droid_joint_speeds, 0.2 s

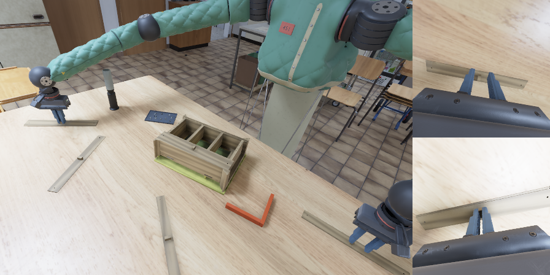R joints 70 42 -85 42 -94 73 -52, 954 -618 17, -1 0 -100, 78 -62 -1, 7. L joints 65 84 -93 117 74 -66 -138, 550 542 61, 0 0 -100, 12 -99 0, 30. Torso joints 734. Base. Camera 1088 380 621, -59 -50 -63, -70 71 9

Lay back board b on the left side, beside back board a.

[0.01, 0.01, 0.00, 0.01, 0.00, 0.01, 0.01, 1.00, 0.00, 0.00, 0.00, 0.00, 0.00, 0.00, 0.00, 0.73, 0.000, 0.000, 0.000, 0.00]
